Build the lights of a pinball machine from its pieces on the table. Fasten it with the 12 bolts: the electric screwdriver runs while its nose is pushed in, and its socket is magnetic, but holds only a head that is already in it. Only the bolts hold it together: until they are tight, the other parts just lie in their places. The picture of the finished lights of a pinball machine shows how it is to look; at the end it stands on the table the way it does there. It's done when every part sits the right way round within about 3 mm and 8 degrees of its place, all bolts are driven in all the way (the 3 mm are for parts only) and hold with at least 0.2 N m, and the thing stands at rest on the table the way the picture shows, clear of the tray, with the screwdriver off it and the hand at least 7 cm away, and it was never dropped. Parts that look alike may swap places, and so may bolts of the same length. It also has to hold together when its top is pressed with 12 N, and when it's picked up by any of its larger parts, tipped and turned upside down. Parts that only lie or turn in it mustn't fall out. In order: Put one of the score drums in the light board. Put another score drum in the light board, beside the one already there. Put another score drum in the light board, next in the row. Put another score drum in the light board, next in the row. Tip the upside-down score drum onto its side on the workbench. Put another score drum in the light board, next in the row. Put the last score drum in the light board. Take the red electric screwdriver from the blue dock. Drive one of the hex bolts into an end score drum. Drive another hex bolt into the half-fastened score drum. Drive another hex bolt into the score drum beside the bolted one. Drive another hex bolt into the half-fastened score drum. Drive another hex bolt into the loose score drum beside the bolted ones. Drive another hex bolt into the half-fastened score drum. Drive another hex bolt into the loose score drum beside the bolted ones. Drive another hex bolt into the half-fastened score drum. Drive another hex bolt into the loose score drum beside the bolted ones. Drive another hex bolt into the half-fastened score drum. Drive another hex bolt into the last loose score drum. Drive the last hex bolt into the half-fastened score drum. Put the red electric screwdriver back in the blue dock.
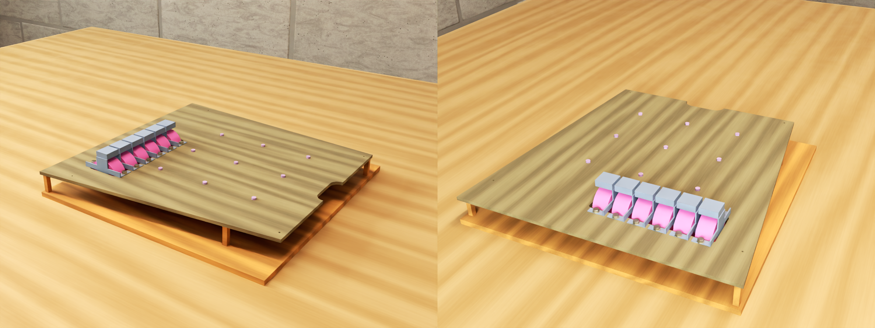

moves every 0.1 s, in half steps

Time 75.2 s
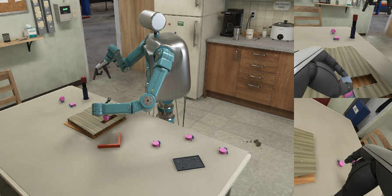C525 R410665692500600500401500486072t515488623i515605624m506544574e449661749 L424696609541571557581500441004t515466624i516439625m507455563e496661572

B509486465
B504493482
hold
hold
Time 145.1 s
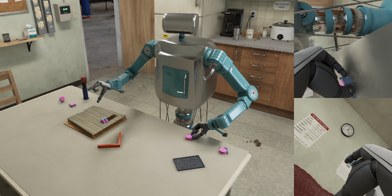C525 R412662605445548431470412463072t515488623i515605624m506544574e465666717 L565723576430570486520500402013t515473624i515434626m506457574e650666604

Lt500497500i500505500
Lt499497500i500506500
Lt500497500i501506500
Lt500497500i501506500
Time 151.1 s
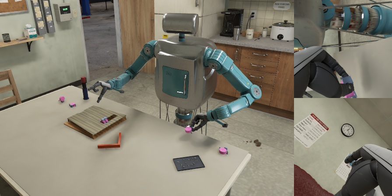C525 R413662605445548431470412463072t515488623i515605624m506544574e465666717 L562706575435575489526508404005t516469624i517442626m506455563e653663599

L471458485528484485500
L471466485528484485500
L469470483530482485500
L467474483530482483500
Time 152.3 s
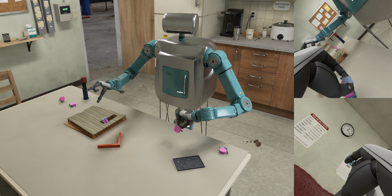C525 R412662605445548431470412463072t515488623i515605624m506544574e465666717 L542696565470592525567539437005t516469624i517442626m506455563e630670574

L464498482525484478500
L464500480525484478500
L466500479525486478500
L468500479524486476500
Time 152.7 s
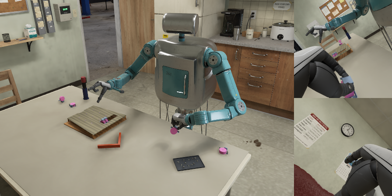C525 R412662605445548431470412463072t515488623i515605624m506544574e465666717 L535696562483590540580537452005t517469624i517442626m506455563e620671568

L468502479522486474500
L468502477520484474500
L468502479520484474500
L468502479520484474500
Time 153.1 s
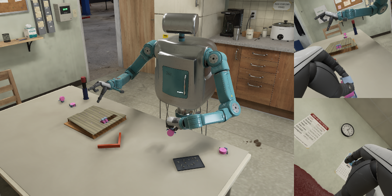C525 R413662605445548431470412463072t515488623i515605624m506544574e465666717 L529696558495585553591526467005t517469624i517442626m506455563e610670563

L468500477520484474500
L468500477520484472500
L468502477518484473500
L470504477516484473500
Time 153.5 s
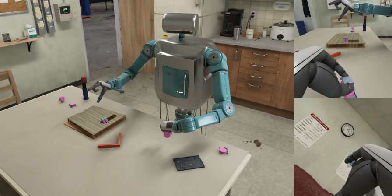C525 R412662605445548431470412463072t515488623i515605624m506544574e465666717 L522696553505576565598511481005t517469624i517442626m506455563e600667558

L472504478516486475500
L479502483511490482500
L491500493505494491500
hold
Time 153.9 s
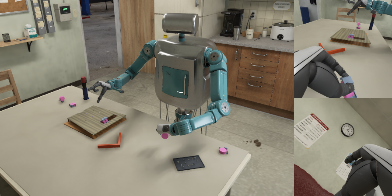C525 R412662605445548431470412463072t515488623i515605624m506544574e465666717 L519696551509571570599501487005t517469624i517442626m506455563e594665556

L500500500
hold
hold
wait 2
B500499498
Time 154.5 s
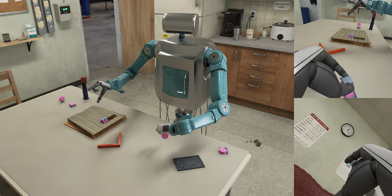C525 R413662605445548431470412463072t515488623i515605624m506544574e465666717 L519696551508571570599501487005t517469624i517442626m506455563e594665556

B501491488
B502478472
B503465455
B504456444
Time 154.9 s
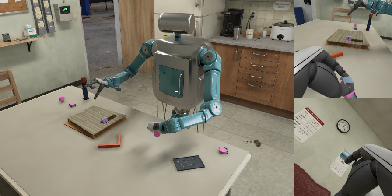C525 R402662621440548436467412465072t515488623i515605624m506544574e463666729 L504696559514571569598501480005t517469624i517442626m506455563e578665558

B504453440
B503457444
B503466455
L504500497500500500500 B502478471
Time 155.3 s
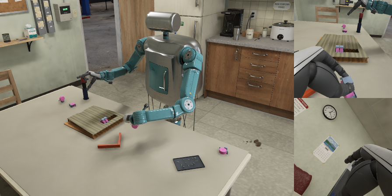C525 R382662661430548447462412471072t515488623i515605624m506544574e461666756 L472696582526571566593501463005t517469624i517442626m506455563e546665568

B501492488
B500499497
L504500497 B501499498
Lt501487496
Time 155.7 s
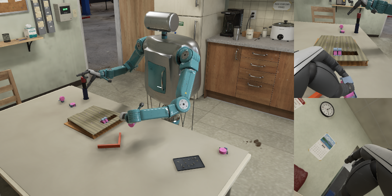C525 R381662666429548449461412472072t515488623i515605624m506544574e461666760 L469696585527571565592501461005t517469624i517442626m506455563e541665570

hold
B500499498
B501498497
B501497496
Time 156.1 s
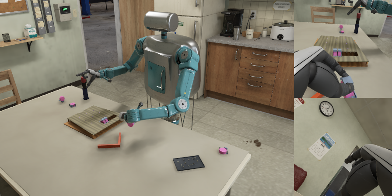C525 R380662667428548449461412472072t515488623i515605624m506544574e461666760 L467696586528571565592501460005t516469624i517442626m506455563e540665570

Lt501488496 B502496495
B502495494
B502495494
B502495493
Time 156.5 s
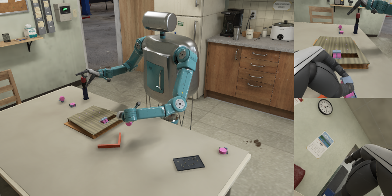C525 R378662671428548450460412473072t515488623i515605624m506544574e461666763 L464696588529571564591501459005t516469624i517442626m506455563e537665571

B503494491
B503493490
B503492490
B503492489
